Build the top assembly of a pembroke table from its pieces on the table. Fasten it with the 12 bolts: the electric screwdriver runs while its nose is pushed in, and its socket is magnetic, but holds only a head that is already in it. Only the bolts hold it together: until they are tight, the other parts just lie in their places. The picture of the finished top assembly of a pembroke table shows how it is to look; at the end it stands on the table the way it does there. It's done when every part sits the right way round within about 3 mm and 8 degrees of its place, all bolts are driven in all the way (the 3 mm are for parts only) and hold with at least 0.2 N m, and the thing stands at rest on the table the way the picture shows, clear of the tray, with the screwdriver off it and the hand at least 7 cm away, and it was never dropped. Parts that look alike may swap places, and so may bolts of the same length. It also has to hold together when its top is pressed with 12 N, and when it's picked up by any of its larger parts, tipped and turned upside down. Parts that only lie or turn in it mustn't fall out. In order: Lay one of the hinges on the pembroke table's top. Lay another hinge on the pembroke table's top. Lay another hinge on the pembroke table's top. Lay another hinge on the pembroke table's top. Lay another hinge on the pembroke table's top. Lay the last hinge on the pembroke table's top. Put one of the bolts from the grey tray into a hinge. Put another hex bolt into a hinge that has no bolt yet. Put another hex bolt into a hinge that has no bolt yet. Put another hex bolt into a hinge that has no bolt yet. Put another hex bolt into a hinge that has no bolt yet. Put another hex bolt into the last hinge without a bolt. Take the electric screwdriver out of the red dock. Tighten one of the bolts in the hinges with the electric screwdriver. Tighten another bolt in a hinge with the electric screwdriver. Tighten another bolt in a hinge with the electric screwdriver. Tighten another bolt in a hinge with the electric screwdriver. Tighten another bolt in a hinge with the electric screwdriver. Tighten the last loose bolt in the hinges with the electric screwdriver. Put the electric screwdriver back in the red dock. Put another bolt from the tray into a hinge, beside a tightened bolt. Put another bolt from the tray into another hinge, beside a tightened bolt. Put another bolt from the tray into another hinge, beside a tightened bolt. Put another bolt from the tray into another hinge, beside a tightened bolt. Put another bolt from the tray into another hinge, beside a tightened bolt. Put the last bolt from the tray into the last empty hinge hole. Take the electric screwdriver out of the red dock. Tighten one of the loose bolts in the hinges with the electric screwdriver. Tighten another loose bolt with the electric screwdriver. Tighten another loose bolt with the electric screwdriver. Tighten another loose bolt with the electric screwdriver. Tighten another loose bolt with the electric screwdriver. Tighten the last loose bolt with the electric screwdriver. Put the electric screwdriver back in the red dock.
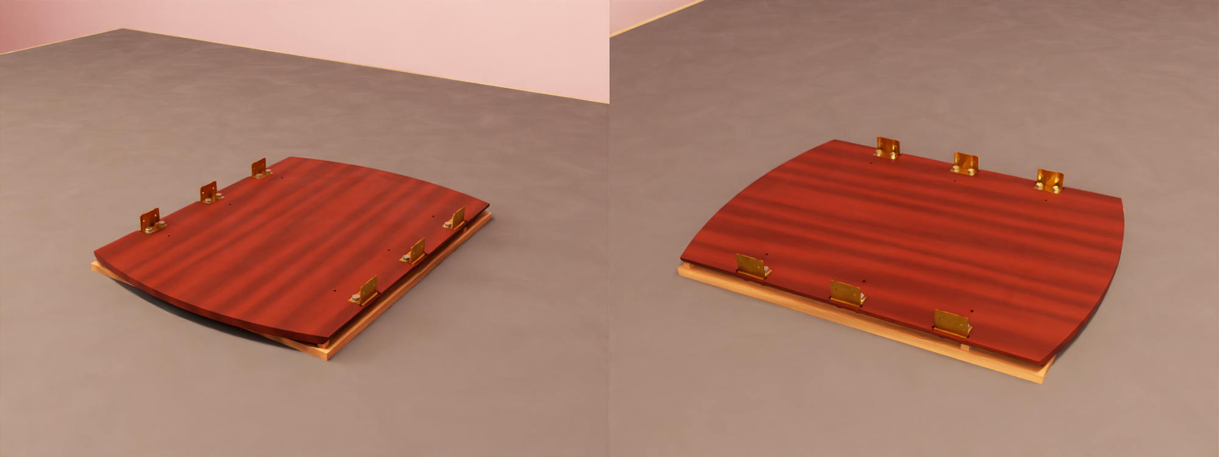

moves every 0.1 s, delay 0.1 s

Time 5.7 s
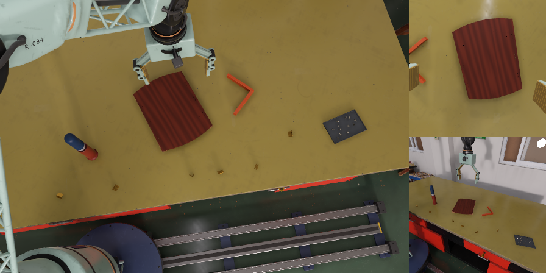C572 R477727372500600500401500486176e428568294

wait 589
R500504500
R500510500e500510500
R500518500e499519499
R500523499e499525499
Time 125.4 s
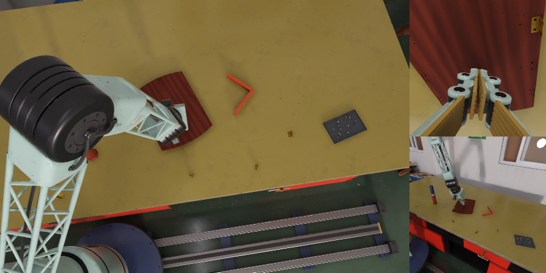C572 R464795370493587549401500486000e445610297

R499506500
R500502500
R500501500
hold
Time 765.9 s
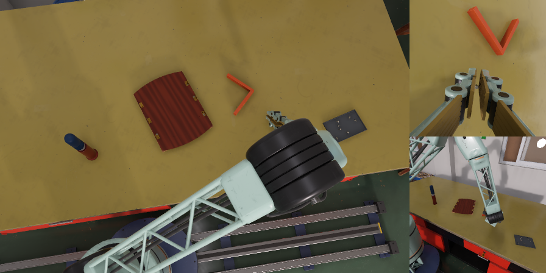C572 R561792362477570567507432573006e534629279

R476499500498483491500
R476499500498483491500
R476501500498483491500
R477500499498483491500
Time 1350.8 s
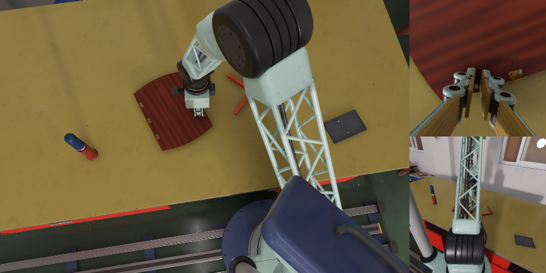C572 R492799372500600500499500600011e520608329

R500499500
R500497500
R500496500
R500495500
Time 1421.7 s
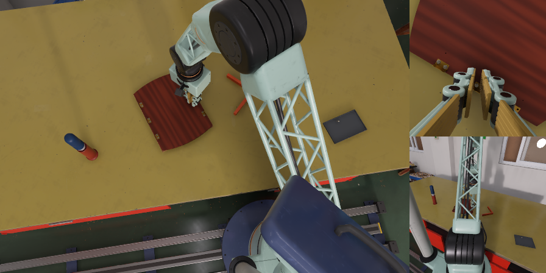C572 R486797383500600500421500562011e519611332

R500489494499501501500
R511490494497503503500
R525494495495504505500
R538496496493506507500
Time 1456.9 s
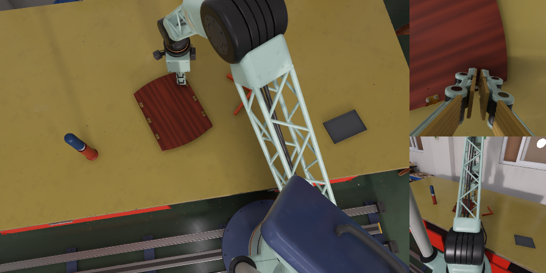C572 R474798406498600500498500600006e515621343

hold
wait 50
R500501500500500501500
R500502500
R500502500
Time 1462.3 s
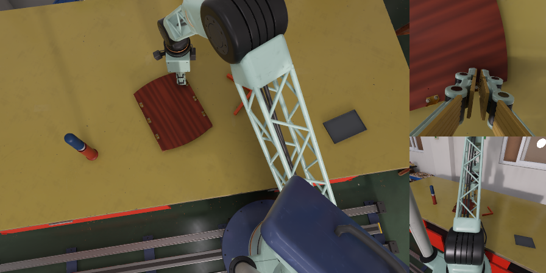C572 R474798406498600500498500600006e515621343

R500502500
hold
hold
hold
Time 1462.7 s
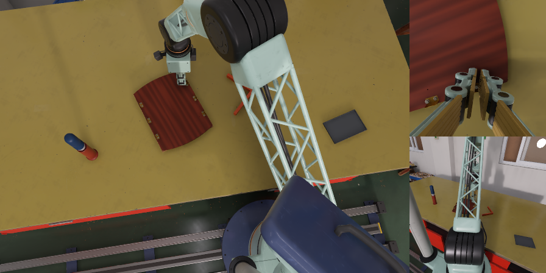C572 R474799406498600500498500600006e515622343

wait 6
R500501500
R500502500
R500502500
R500502500
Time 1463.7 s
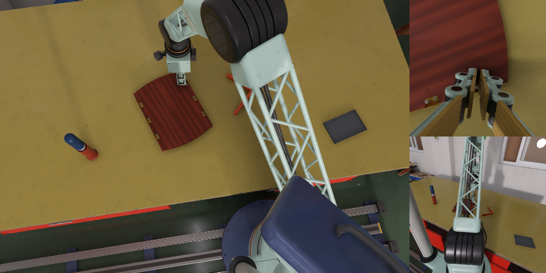C572 R474799406498600500498500600006e515622343

hold
hold
hold
hold
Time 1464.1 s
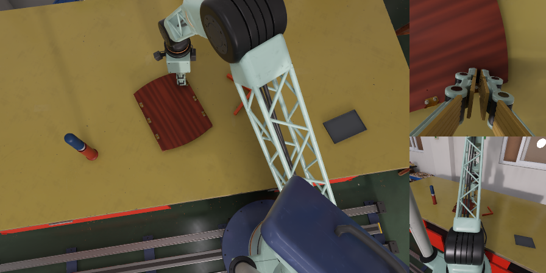C572 R474799406498600500498500600006e515622344

hold
hold
hold
hold
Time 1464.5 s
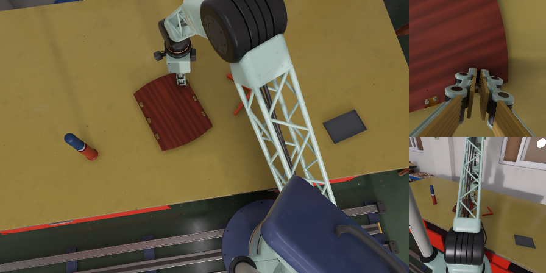C572 R474799406498600500498500600006e515622344

hold
hold
hold
hold
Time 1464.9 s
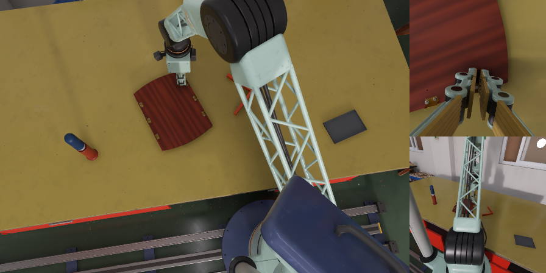C572 R474799406498600500498500600006e515622344

hold
hold
hold
hold
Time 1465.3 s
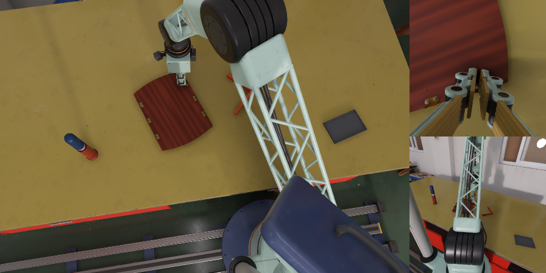C572 R474799406498600500498500600006e515622344

hold
hold
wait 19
R500502500500500499500
hold
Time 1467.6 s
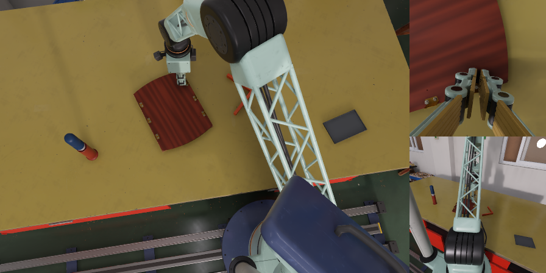C572 R474799406498600500498500600006e515622344

R500502500500499499500
hold
hold
R501502500500501500509
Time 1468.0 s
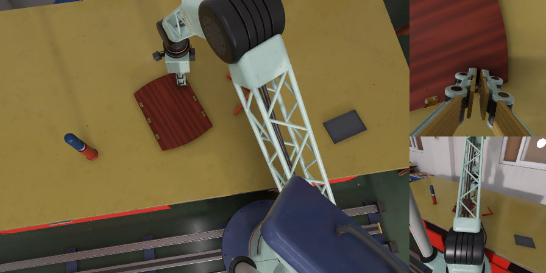C572 R474799406499600499497500600006e515622343

hold
hold
hold
hold
hold
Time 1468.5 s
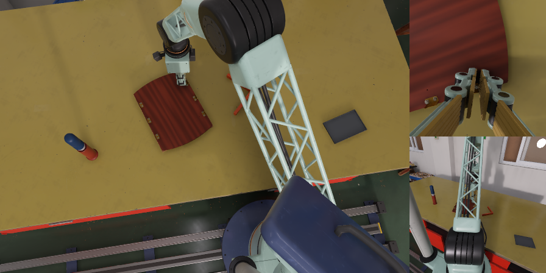C572 R474799406499600500498500600007e515622343

hold
hold
hold
hold
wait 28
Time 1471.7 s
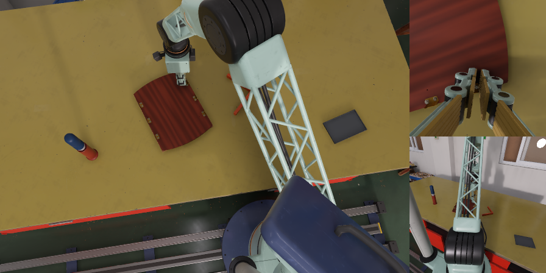C572 R474799406499600500498500600007e515622343

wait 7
R500501500500500500514
R500501500500500500504
R500500500
hold
hold
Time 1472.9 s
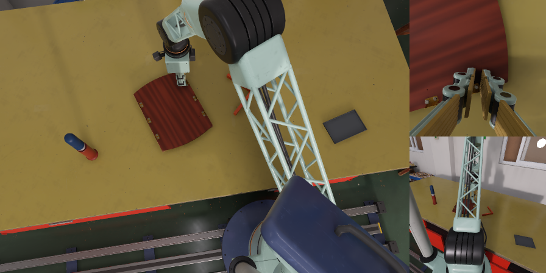C572 R474799406499600500498500600011e515622343

hold
hold
R500499500
R500497500
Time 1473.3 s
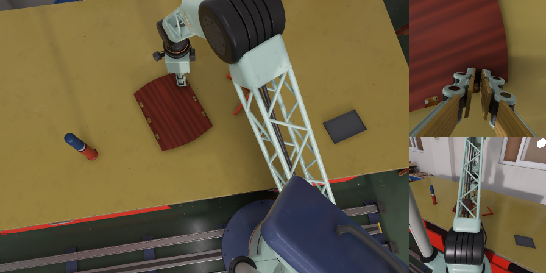C572 R474799406499600500498500600011e515622343

R500495500
R500495500
hold
R500499500
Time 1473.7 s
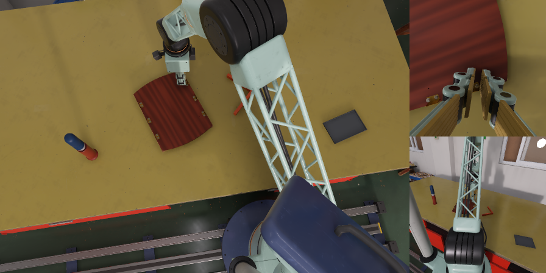C572 R474797406499600500498500600011e515621343

hold
hold
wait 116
R499497500
R497494499
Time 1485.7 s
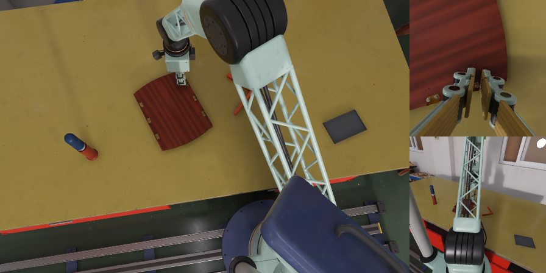C572 R474797406499600500498500600011e515621343

R493490498500499501500
R489488498499498502500
R485487494497496503500
R480488489495493506500
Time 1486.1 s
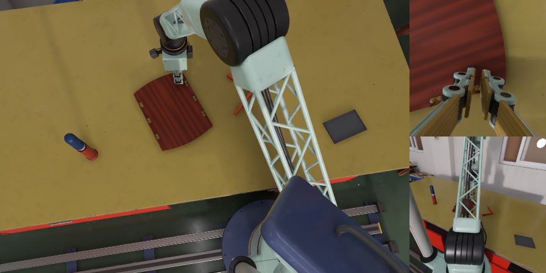C572 R471793405497600499496501600011e515620341

R475488482493490508500
R472486479492487510540
R470485477491486511540
R470483477490486511540
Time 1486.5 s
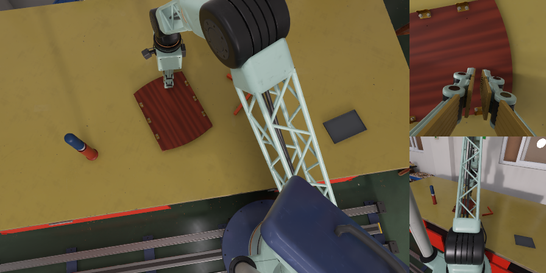C572 R460787397488599489479508598012e515618339

R469482477489487512540
R467483476489487512529
R467484476490486512500
R467485475490486512500
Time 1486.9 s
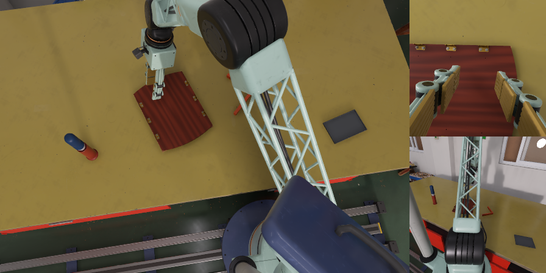C572 R447780388478594474459515590062e514619339

R468484476489486512500
R468484478489487512500
R468484479489487512500
R468484478489487512500
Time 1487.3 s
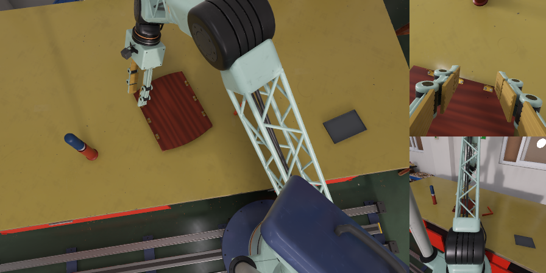C572 R434773378472586458440519578062e510622340

R468486477489486512500
R468487477489486512500
R467487477489487511500
R467486477489487511500
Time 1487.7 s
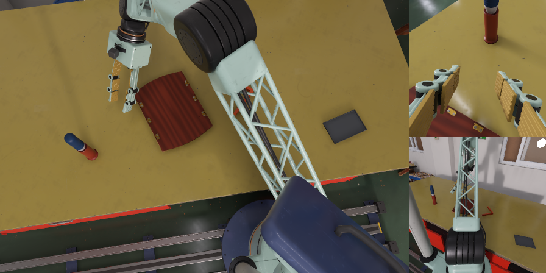C572 R420767369470575441423518561062e503629343

R467485476490487512500
R468485478489487512500
R467484478489487512500
R466486478489487511500
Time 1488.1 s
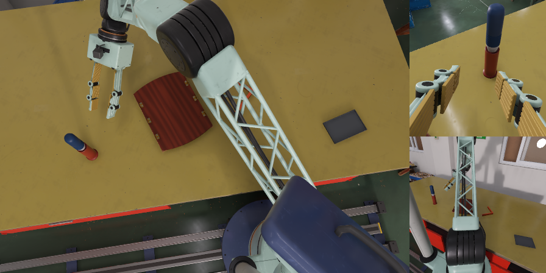C572 R405759358474562426409511541062e491642346

R467486477489487511500
R469488477490488511500
R475494476491491509500
R481501473493494506500
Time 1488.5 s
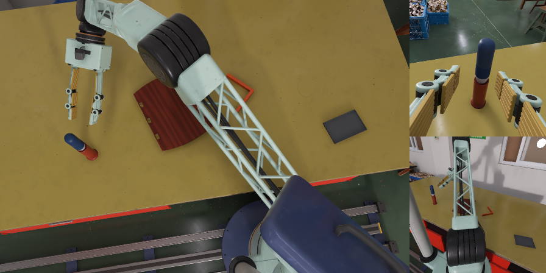C572 R393754349481550416403502523062e480654346

R486510471
R490514469497500502500
R493515472
R495514477
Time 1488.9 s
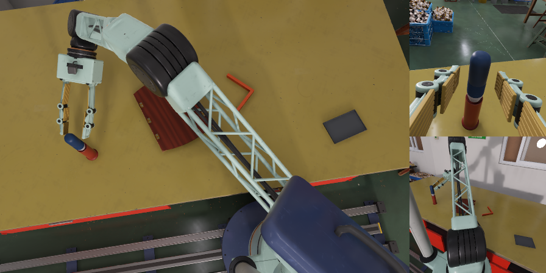C572 R388759338482546413402500520062e475656343

R497509484
R498505491
R499501497
hold
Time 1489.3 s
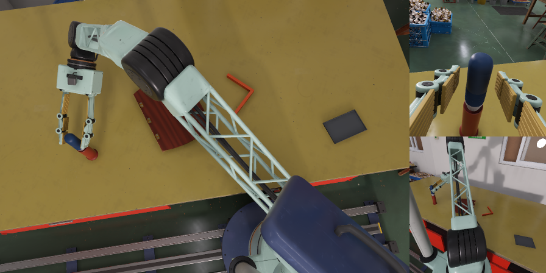C572 R387762332482546413402500521062e473655340

hold
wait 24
R500500500500500500460
R500500500500500500460
R500500500500500500460
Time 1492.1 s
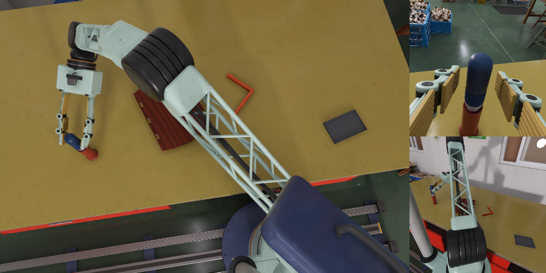C572 R387762332482546413402500521062e473655340

R500500500500500500460
R500500500500500500460
R500500500500500500490
R500500500500500500490
R500500500500500500490
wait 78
R500498500
R500492500
